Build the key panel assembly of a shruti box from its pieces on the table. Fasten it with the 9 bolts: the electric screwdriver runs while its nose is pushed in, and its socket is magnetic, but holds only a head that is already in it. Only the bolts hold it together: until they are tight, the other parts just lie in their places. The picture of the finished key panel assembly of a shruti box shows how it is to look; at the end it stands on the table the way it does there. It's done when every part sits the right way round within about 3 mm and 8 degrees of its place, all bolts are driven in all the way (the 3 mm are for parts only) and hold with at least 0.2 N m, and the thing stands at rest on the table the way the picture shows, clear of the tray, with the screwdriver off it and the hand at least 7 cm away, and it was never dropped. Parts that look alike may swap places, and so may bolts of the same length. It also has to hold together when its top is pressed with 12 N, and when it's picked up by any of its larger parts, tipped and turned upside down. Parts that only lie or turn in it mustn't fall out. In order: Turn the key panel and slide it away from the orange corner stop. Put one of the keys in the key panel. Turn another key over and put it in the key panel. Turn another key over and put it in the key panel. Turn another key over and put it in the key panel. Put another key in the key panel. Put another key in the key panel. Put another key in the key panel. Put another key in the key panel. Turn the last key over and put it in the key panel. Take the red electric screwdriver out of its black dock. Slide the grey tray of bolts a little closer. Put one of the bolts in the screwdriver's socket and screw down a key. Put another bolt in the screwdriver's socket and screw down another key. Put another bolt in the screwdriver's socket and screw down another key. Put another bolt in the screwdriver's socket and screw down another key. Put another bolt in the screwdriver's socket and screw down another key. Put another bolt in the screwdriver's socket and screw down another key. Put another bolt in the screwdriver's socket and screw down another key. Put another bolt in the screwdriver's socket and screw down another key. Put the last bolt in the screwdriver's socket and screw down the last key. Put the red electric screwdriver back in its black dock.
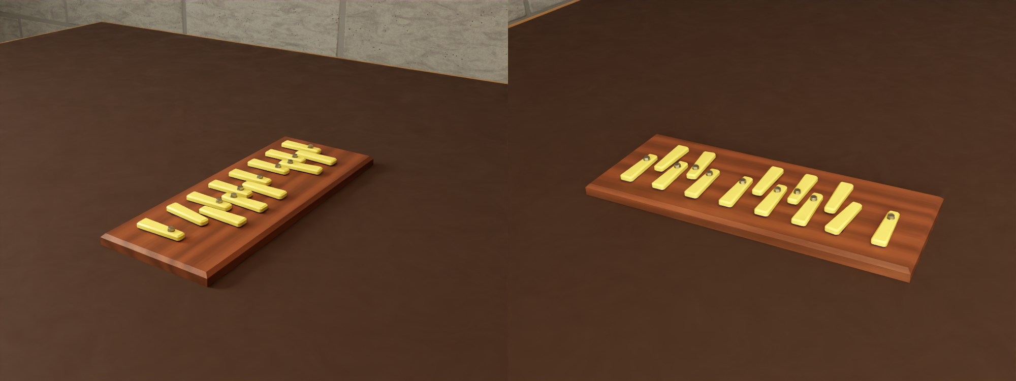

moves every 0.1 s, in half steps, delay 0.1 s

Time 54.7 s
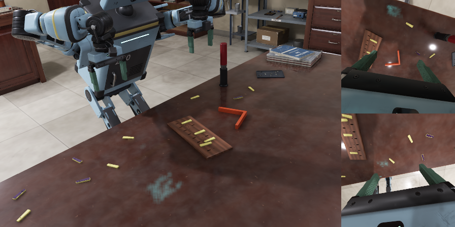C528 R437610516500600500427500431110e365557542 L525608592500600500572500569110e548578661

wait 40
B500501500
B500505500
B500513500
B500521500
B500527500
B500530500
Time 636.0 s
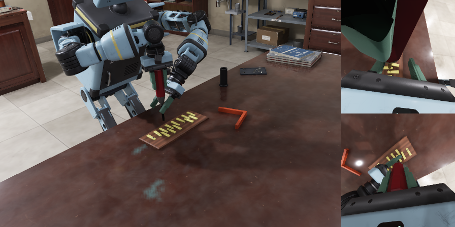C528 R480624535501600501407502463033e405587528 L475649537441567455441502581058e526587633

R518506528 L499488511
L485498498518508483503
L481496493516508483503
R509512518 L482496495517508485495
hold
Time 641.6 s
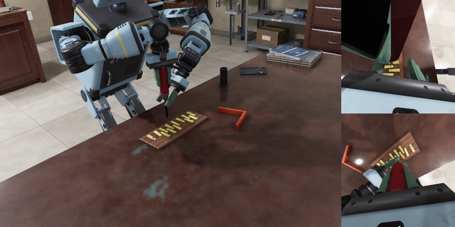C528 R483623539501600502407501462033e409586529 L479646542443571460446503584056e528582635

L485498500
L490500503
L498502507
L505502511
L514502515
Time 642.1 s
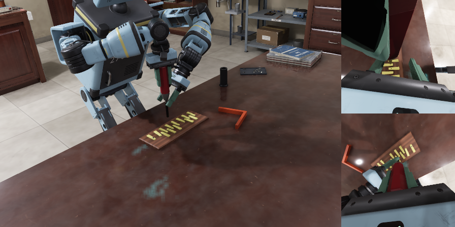C528 R484624539501600501408501462033e409586529 L480647544443573462447502584062e529582636

L527500522
L538500531
L544502538
L549498540
L547496541
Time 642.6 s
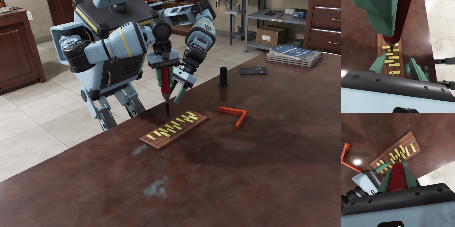C528 R485625541499600500408499460033e411586530 L489647552446578467448500586062e532579640

L543496536
L531500529e518494526
L519500517
L508500508
hold
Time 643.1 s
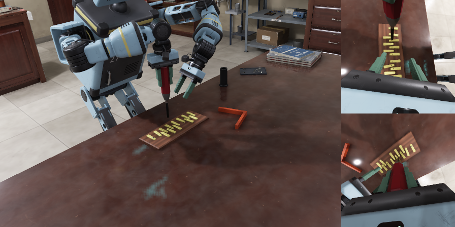C528 R485625541499600500408499460033e410586530 L498646559446578468449500586062e538577649

hold
hold
hold
hold
hold
hold
hold
hold
hold
L501500502
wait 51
R501496502 L505500503500496500503
R505494505 L513502511501490498500
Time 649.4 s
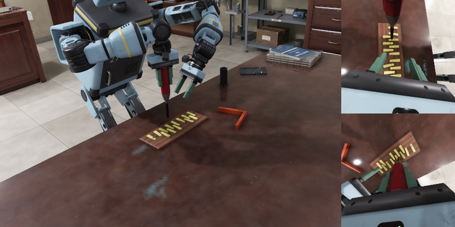C528 R485625541499600500408499460033e410586530 L498647560446578468448500586062e538577649

R511490511 L528502527506486492496
R520486519 L544504546509486487500
R526482526 L559508560512484482493
R530480531e528474517 L570510572515482479500e510458549
R530478531 L576510578519480478494e516474556
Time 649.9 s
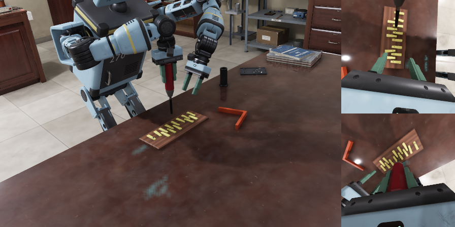C528 R489623544499600500408499460033e415584532 L508648569458584467439500579057e540570656

R530478531 L575510581521480479500e523492558
R530478531 L578508580521480479497e523500560
R524484526 L578510580522480481500e523510560
R516488520 L577510582520478484496e525522566
R512488513e511488509 L576506578517478485500e526528570
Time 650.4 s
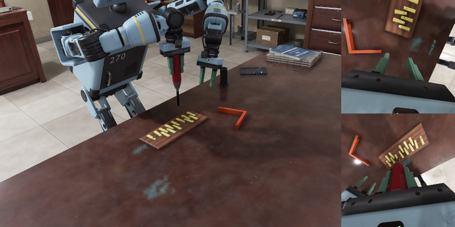C528 R497618553499600500408499460033e423580537 L531651593482596479423500564044e546567673

R507494509 L577508580514474490497e522532571
L577506580510470493500e518532578
L573510581509468495496
L574506577505466496500e507524575
L572510578506466498497
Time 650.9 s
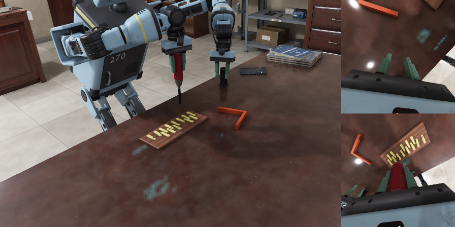C528 R498617555499600500408499460033e425578539 L552653615494599486409500541037e552575694

L573508575504466499500
L572508578504466499496
L566506581506466498500e493528564
R500496500 L563508584506466498497
L561510583504466499500
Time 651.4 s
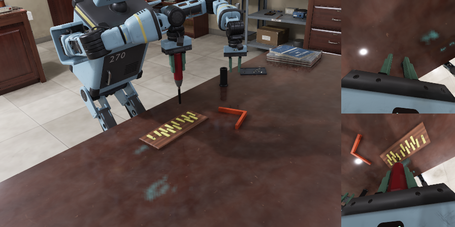C528 R498617555499600500408499460033e425578539 L571655636499599489400500509027e551582713

L559514585504466501496
L557516586504466501500
L558518588506466500497
L558516588506466500500
L556514588504466501496
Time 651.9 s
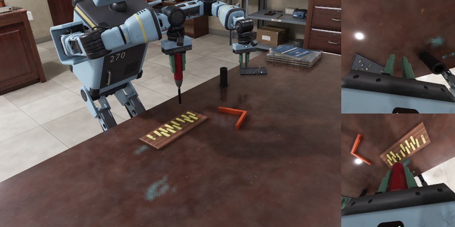C528 R498617555499600500408499460033e425578539 L587659660501600494403499477020e547587727

L556514590504466501500
L559514591504466501496
L558514590504466501500
L555518584504468501500
L548524576504472501500
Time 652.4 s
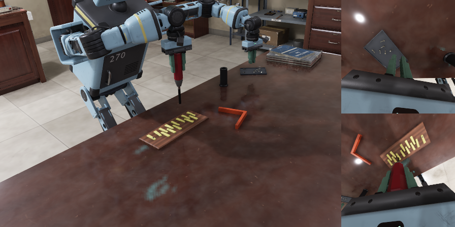C528 R498617555499600500408499460033e425578539 L603663685501600497415499447012e544591733

L539526558502478499497
L528528540502484499500
L515526523502492499500
L507522509
L502514501
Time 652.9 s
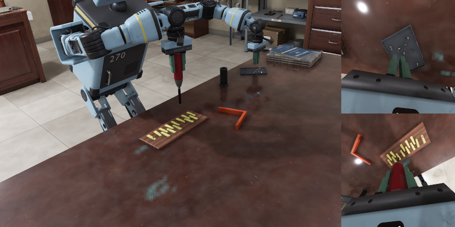C528 R498617554499600500408499460033e425578539 L611671697500600499425500434008e545593731

L500506500500500500500
hold
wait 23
L500504500
L502508499500498500500
L504516499
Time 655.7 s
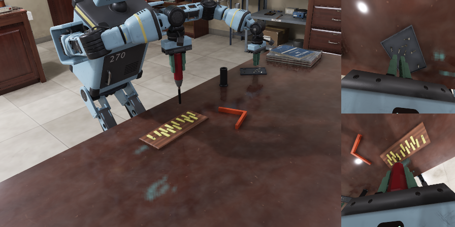C528 R498617555499600500408499460033e425578539 L611672696500600499425500434008e546594731

L503520497500498500500
L501522498
L502520499
L500518500
L500512500
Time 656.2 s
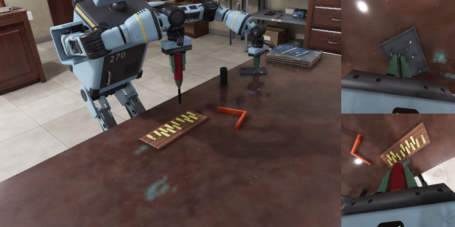C528 R498617554499600500408499460033e425578539 L612677696500600500426500433008e547595728

L500508500
hold
hold
L500500500500500500492
hold
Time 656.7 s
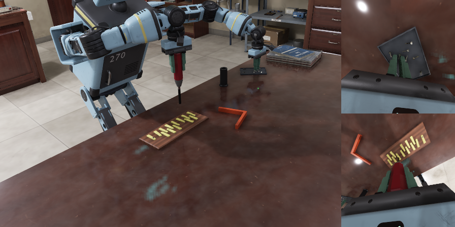C528 R498617555499600500408499460033e425578539 L612679696500600499426500433008e547596727

hold
hold
hold
hold
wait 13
L500500500500500500508
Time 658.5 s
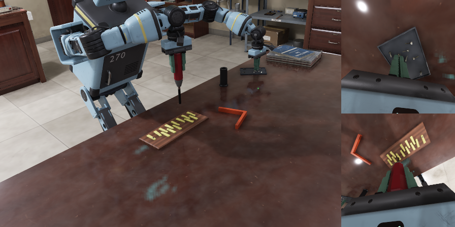C528 R498617555499600500408499460033e425578539 L612679696500600499426500433002e547596727

L500494500
L501486502
L498472501
L495464497
L488462487498508499500
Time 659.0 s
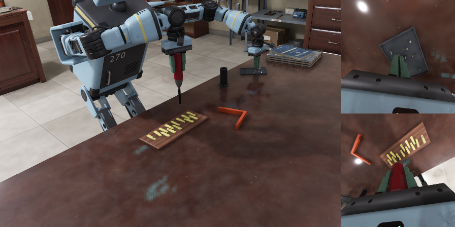C528 R498617555499600500408499460033e425578539 L612676696500600499426500433002e546595729

L480466474498518499500
L466476453495528497500
L453490436493538496500
L444498426491544496500
L440502419491548496500
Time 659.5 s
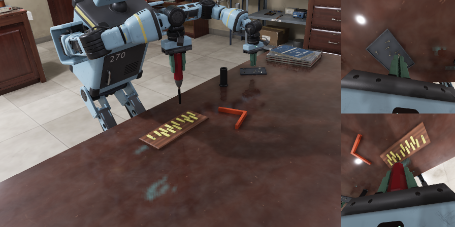C528 R498617555499600500408499460033e425578539 L603669684503600495411500453002e544593734

L437502416489550497500e503494495
L434500413489550499500
L434500413489550499500
L434500415488550501500
L436496418488550501500
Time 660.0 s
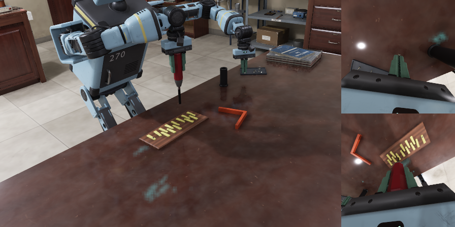C528 R498617554499600500408499460033e425577539 L585669661500599484400500499002e545593732

L434496419488550501500e516492467
L432498419488550503500
L433498417489550505500
L429498416490550507500
L427496417490548507500e518496439
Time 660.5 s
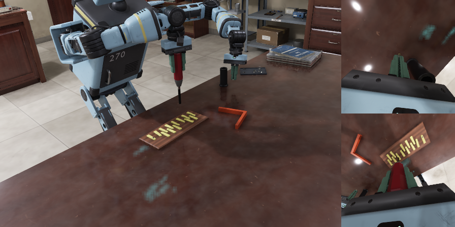C528 R498617555499600500408499460033e425577539 L567668638488596477411500545002e549592722

L428496421491548507500
L429498418490548507500
L432502419487540512500
L431502418485530519500e508516433
L429500416480516526500
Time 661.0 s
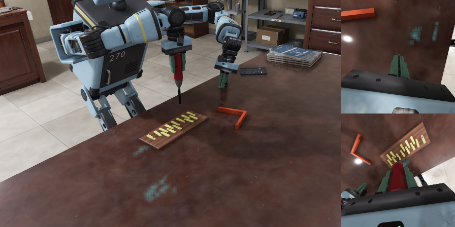C528 R498617554499600500408499460033e425577539 L547668616469592475437500578002e553594704

L427496417476506532500
L429492416471498537500
L431494416470492540500
L432492413468490542500e489560468
L434488413468490540500
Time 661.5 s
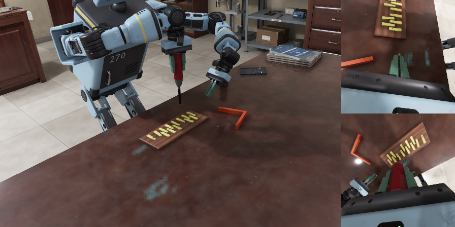C528 R498617555499600500408499460033e425578539 L528667592442569456439500579002e553604691

L434488415468490540500
L435490416466490541500
L437488418465490539500
L440488419469490536500
L446490426473492530500e455570450
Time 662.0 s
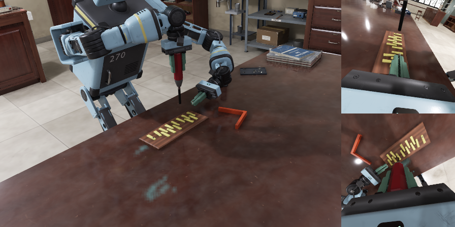C528 R498617555499600500408499460033e425578539 L510664569428528436434500575002e546625680

L453490436479494522500
L462492453487496514500
L467492466494498508500
L478494479
L489496489
